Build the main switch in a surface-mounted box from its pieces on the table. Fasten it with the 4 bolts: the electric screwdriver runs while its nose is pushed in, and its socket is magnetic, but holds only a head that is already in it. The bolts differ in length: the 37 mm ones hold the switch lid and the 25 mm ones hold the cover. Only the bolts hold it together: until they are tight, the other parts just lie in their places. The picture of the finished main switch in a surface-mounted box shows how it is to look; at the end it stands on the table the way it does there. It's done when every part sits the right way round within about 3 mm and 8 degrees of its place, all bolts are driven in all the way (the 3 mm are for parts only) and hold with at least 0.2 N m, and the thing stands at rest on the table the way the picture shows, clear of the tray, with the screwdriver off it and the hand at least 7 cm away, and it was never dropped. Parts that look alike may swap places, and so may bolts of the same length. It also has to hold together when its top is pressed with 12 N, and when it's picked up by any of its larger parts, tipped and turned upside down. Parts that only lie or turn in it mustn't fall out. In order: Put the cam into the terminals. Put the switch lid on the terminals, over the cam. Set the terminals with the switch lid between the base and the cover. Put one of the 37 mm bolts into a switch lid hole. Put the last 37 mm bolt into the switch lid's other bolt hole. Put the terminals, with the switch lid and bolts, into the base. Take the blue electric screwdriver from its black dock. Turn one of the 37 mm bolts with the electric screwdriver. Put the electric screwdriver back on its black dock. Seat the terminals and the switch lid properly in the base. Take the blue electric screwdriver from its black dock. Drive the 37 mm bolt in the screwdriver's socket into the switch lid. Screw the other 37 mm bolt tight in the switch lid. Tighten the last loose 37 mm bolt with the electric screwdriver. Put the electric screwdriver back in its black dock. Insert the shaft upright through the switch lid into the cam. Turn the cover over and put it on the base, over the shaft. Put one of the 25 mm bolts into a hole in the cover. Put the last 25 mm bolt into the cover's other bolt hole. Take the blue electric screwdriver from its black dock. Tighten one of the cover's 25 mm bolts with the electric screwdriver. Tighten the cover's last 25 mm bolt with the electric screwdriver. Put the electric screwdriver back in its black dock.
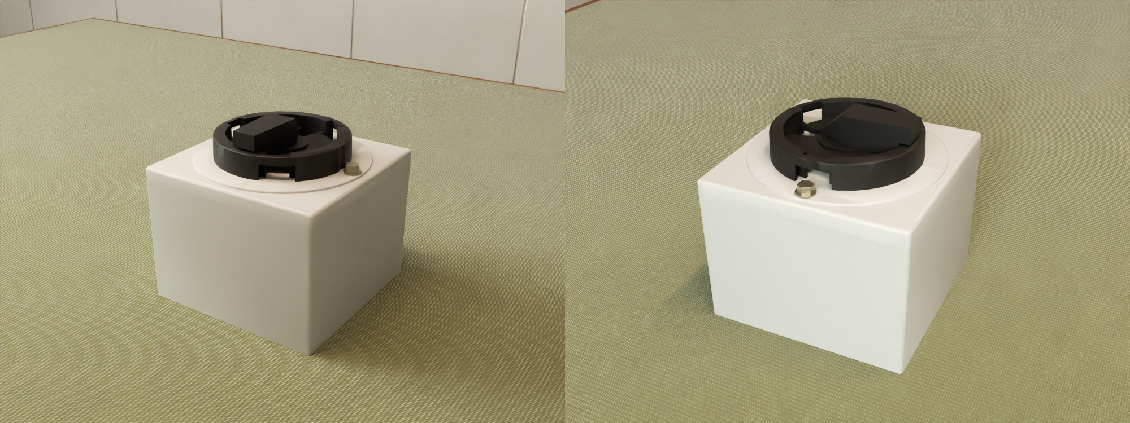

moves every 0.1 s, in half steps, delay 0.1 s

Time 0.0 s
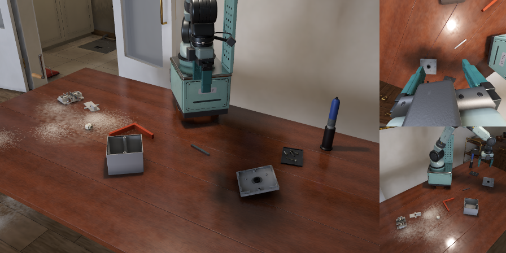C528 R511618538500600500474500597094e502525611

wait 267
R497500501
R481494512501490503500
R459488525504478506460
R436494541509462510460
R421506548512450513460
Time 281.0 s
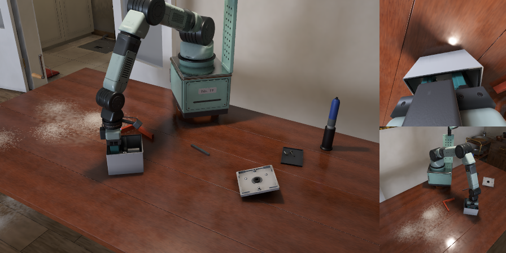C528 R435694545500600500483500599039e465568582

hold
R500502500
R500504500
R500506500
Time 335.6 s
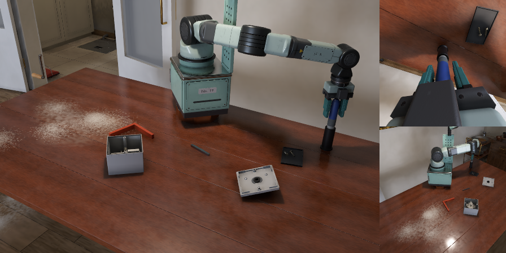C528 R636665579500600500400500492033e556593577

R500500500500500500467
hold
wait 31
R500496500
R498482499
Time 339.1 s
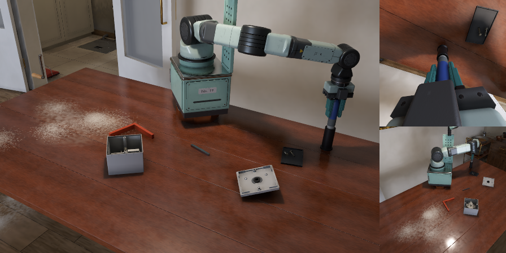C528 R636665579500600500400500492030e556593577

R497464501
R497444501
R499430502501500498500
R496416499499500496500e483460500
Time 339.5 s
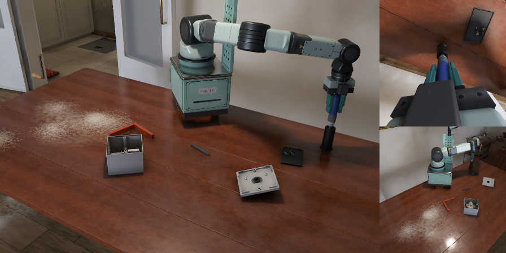C528 R636657579501600500400501492030e554587578

R492412499499500496500
R488418498
R479432494500502500500
R458444491500508500500e457468489
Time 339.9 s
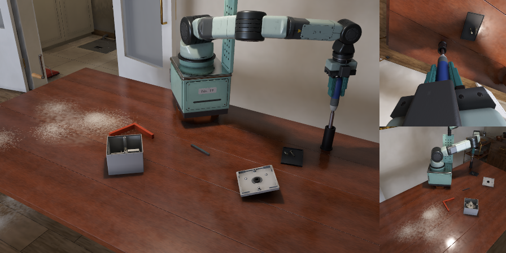C528 R634640579503600500400503492030e550578578

R436458487502516501500
R414468479502522501500
R398474475502526501500e400466476
R390480475502528501500
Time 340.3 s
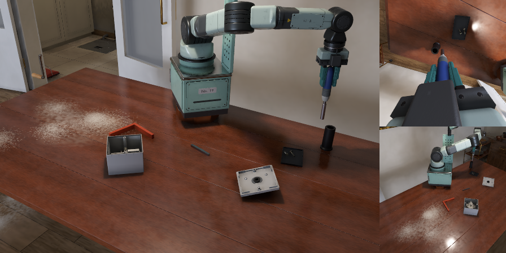C528 R622633577503600500400503502030e539573575

R389484477502526501500e392472486
R387486476501526503500
R392490475501524503500e396480498
R392492475501524503500
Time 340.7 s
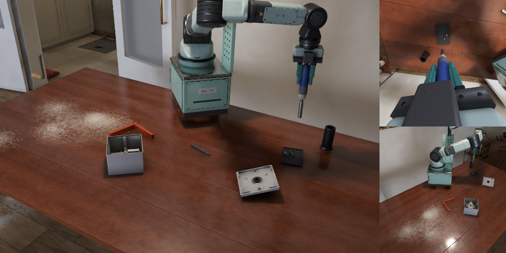C528 R597629571503600500403502523030e511565572

R390496475502524501500e394488510
R392496475500524500500
R390496475500524500500e396492522
R392496475501522503500
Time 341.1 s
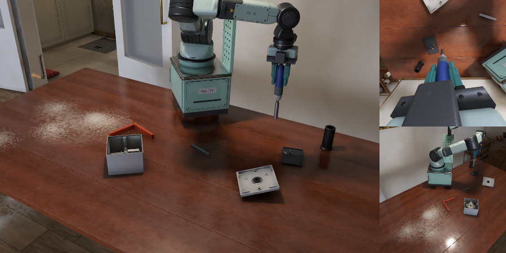C528 R574628566503600500408502539030e489562575

R390500475501522503500e404498531
R390500475502522501500
R388502474500522500500e406502542
R390502475499522502500
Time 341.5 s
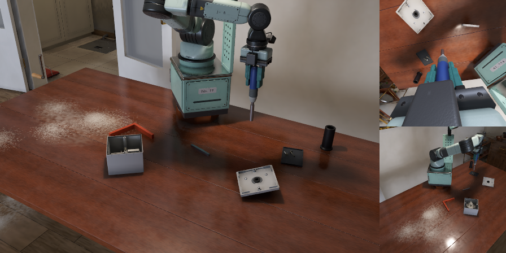C528 R551628561502600501416501554030e468562583

R392502475499522502500e421506548
R392502475502522501500
R389506477502522501500e428512552
R393508478499522502500
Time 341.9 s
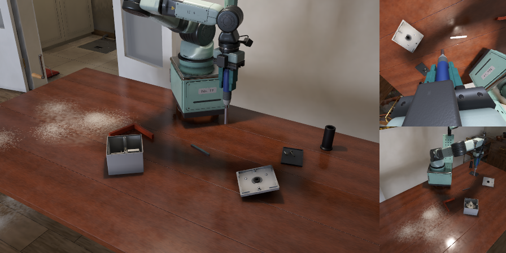C528 R528629556502600501425501566030e452564594

R391508477499522502500e440512553
R389508477500522500500
R389508477500522500500e450516550
R392508475499522502500
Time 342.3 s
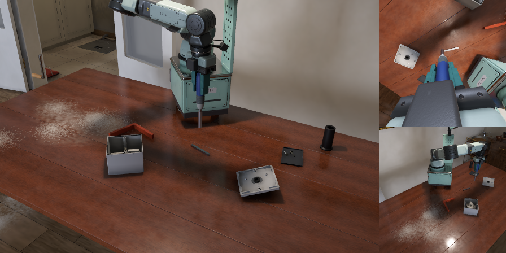C528 R505631552502600500437501577030e440566605

R392510475501524503500e463516542
R390512475501524503500
R392514475500524500500e469520533
R393516473500524500500
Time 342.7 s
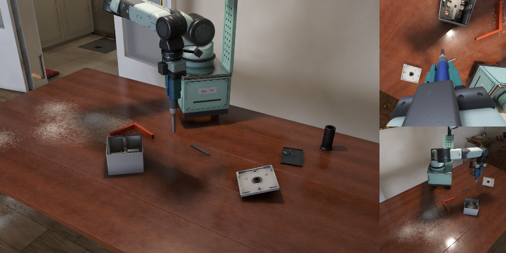C528 R485633547501600501449500586030e435569611

R394520474499526502500e477522523
R394526474499526502500
R398532477499526502500e482528515
R401540479499526502500
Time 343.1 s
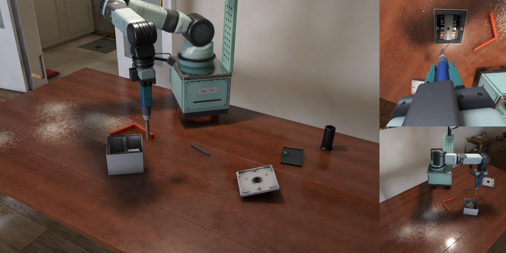C528 R460639542501600501468500595030e429575617

R413544481499524502500
R433542486500516500500e489532500
R455536490500510500500
R479520494
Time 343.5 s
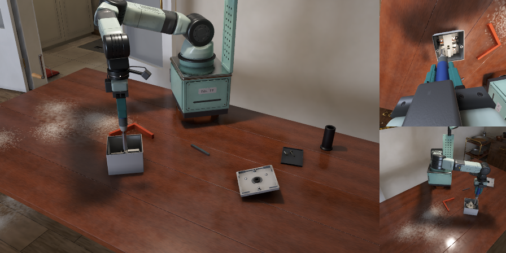C528 R443648538501600501482499598030e427581618

hold
R502498501
R502498501
hold
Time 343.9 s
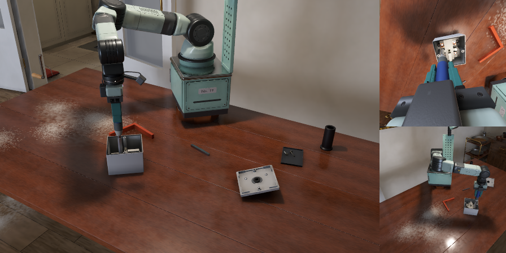C528 R442650538500600500483500599030e427582617

hold
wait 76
R504500501
R508504501
R510506502
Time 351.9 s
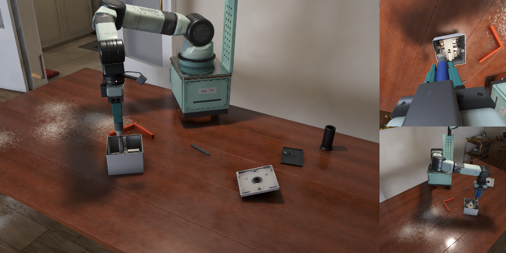C528 R443650538500600500483500599030e427581617

R510504502
R510504502
R510504502
R508506503501500503500
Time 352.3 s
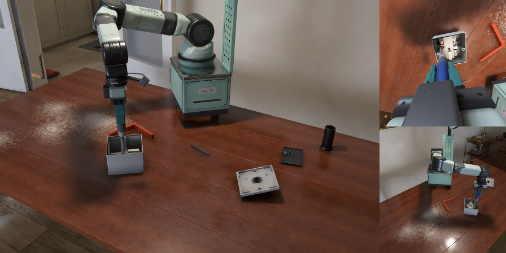C528 R445651538500600500483500599030e427582617

R504508501
R502508501500500500500
R500508500
R500504500
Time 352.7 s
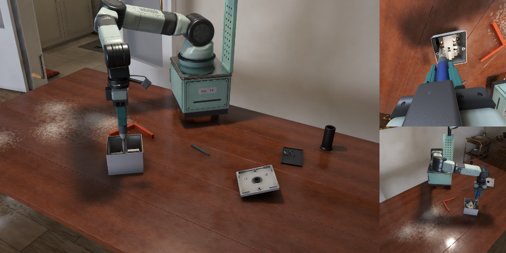C528 R445653538500600501483499599030e427582617

hold
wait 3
R500500500
R500506500
R500512500
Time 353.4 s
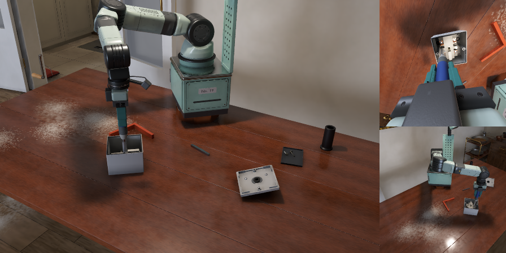C528 R445654538500600501483499599030e427582617

R499516502
R499516502
R499516502
R499514502
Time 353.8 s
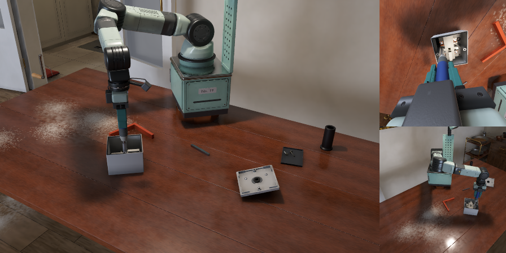C528 R446655538500600500483500599030e427583617

R499516502
R499518502
R497520503
R497522503
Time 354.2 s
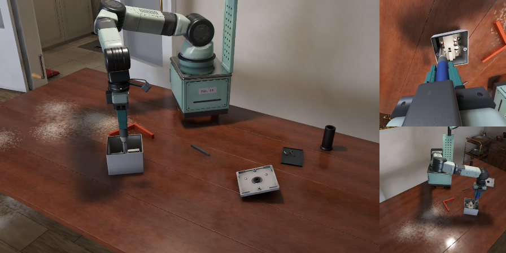C528 R446656538500600500483500598030e427583616

hold
hold
R499524504
hold
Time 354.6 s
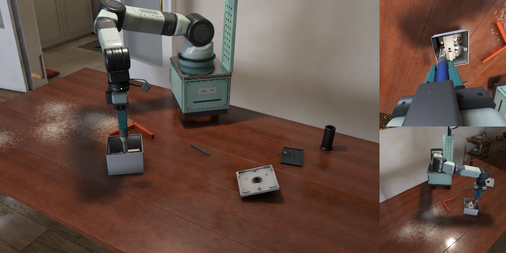C528 R446656538500600499482501598029e427583617

hold
R498514506
R498518506
R498520506
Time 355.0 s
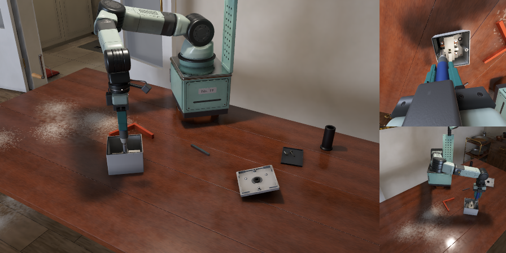C528 R446657538500600498483502598029e426584617

R500522506
R500524506
hold
R501524509
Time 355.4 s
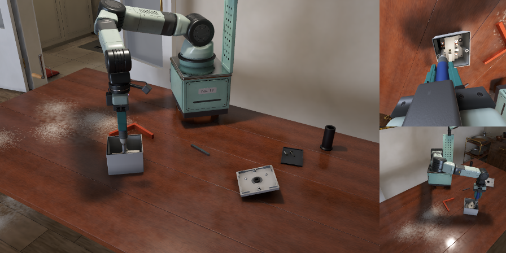C528 R445657537498600498483501598029e427583616

hold
hold
hold
hold
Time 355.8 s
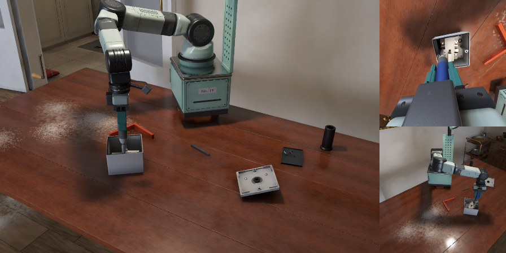C528 R445657538498600498483501598029e427583616

hold
hold
R504526506
hold
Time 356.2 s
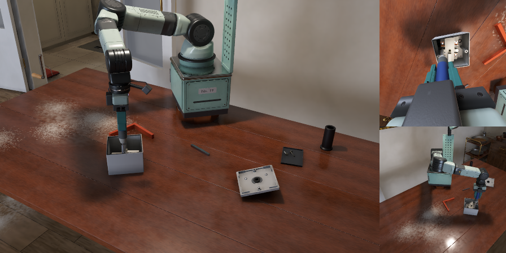C528 R445657538497600499483501598029e427583616

R504524506
hold
hold
hold
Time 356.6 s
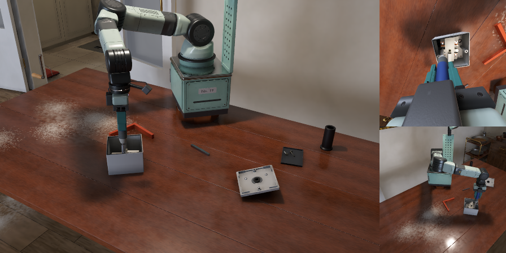C528 R445657538497600499483501598029e427583616

hold
hold
hold
hold
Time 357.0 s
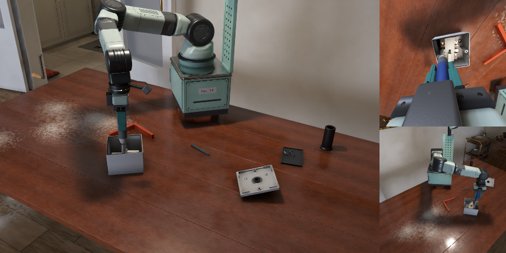C528 R445657538497600499483501598029e427583616

hold
hold
hold
R504528508
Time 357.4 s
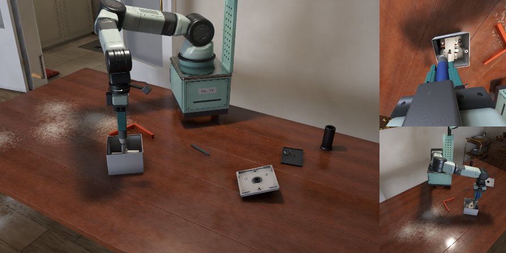C528 R445657538497600499483501598029e427583616

R504532508
R504530508
R504528508
R504526508
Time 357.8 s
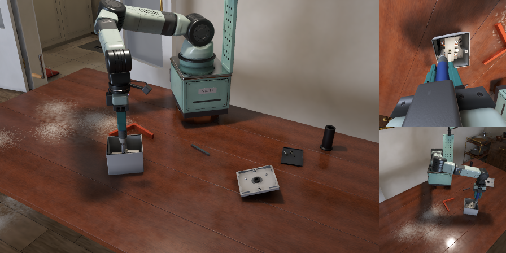C528 R445657538498600499482501598029e427583616

hold
R502524505
hold
hold
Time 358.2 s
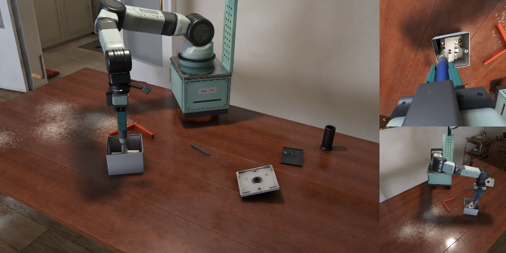C528 R445657538498600499483501598029e427583616

hold
hold
hold
hold
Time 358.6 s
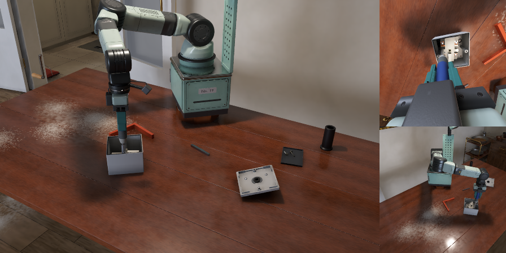C528 R445657538498600499483501598029e427583616

hold
hold
hold
hold
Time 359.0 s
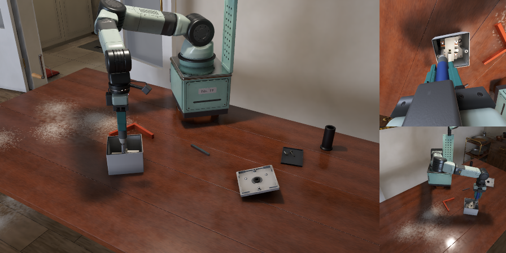C528 R445657538498600499483501598029e427583616

hold
hold
R504526508
R504528508
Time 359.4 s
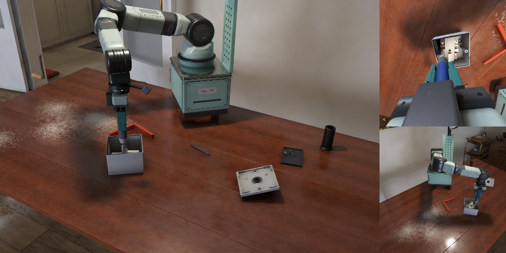C528 R445657538498600499483501598029e427583616

R504532508
R504530506
R504526506
hold
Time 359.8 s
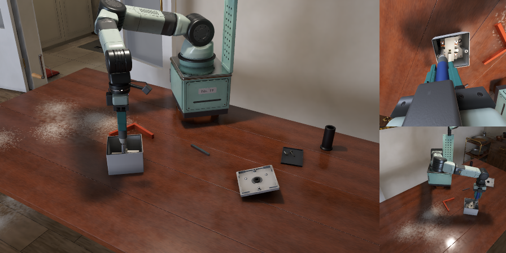C528 R445657538498600499483501598029e427583616

R502524507
hold
hold
hold
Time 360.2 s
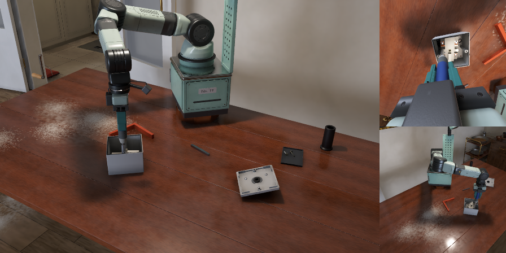C528 R445657538498600499482501598029e427583616

hold
hold
hold
hold
